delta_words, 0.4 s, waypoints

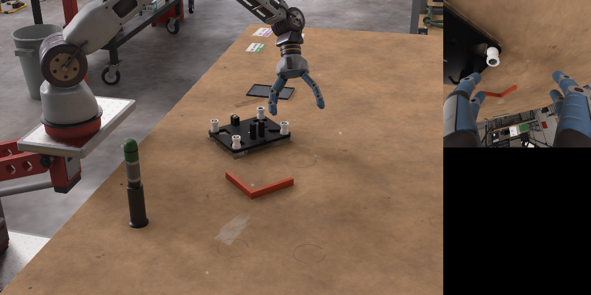R 185 807 1777, 5 81 -58, 96 -20 -18, 121, tips 19 -69 147, 18 69 147, -18 69 147, -18 -68 147. Base. Camera 928, -2 46 89, 100 4 0

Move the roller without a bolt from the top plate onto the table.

R left 13 up 4 away 19 tipaway 3 ccw 14 tipleft 5 close 28t500513500i500482500m500483500r500517500 B500500500
